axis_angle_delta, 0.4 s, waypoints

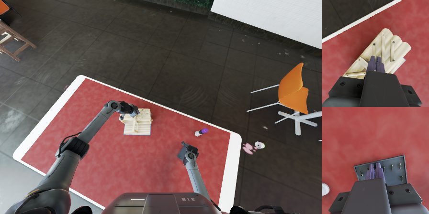R 171 -253 18, -14 -15 -98, -75 66 0, 6. L 509 198 172, 17 -28 -95, -86 -50 -1, 6. Base. Head 0 69. Camera 216 0 1050, 36 0 -93, 0 -100 0

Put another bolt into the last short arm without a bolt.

right position: -0.2 -0.1 -0.2; rotation: -0.89 0.45 -0.03 0.6; gripper: 0.4
left position: -0.2 0.0 -0.2; rotation: 0.53 0.74 -0.42 0.1; gripper: 2.1
base: 0.0 0.0 0.0
head: 0.1 0.0
